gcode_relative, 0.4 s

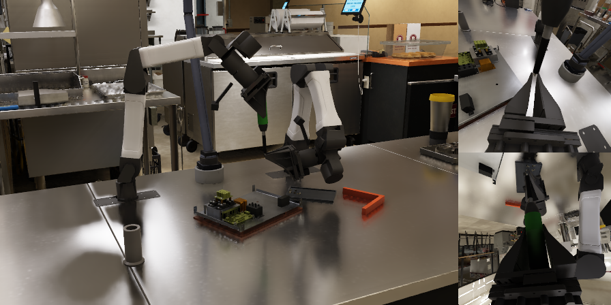R 216 92 1020, 26 64 -72, -93 37 0, 30. L 222 110 888, -29 -93 -23, -96 30 0, 9. Camera 1538 -589 1307, -89 38 -26, 40 92 -2

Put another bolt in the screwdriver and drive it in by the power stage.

T1 G91 G1 X2.0 Y-5.2 Z0.2 A-0.4 B0.6 C-0.3 S20.3
T2 G91 G1 X-1.6 Y0.5 Z-0.7 A-0.3 B-0.9 C-0.4 S9.1
